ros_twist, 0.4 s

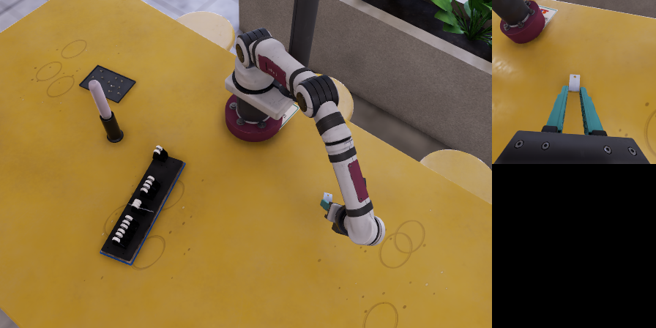R 137 346 829, -41 -46 -79, -45 85 -27, 23. Camera 673 495 1875, -41 -32 -85, -62 79 0

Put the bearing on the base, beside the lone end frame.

twist: {linear: {x: 0.130, y: -0.104, z: 0.067}, angular: {x: -0.50, y: -0.85, z: -0.37}}
gripper: {position: 0.019}
